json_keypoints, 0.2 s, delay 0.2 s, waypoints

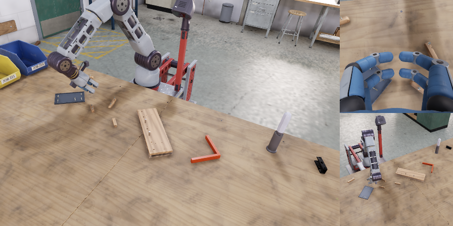R 706 -117 69, -61 9 -79, 11 99 2, 9, tips 18 -13 131, 18 13 131, -18 12 131, -18 -12 131. Base. Camera 1561 660 764, -75 -29 -59, -42 90 9
{"arm": {"points": [779.1, -127.4, 163.8, 704.8, -131.4, 68.6, 708.1, -102.3, 69.3], "thumb": [18.4, -12.6, 130.8], "index": [18.4, 12.6, 130.8], "middle": [-18.4, 12.5, 130.8], "ring": [-18.4, -12.4, 130.6]}, "base": [0.0, 0.0, 0.000]}

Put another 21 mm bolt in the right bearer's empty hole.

{"arm": {"points": [770.8, -170.8, 156.1, 746.7, -194.3, 40.0, 732.4, -168.9, 41.5], "index": [18.4, 12.9, 131.3], "middle": [-18.4, 13.0, 131.1], "ring": [-18.4, -12.6, 130.9]}}
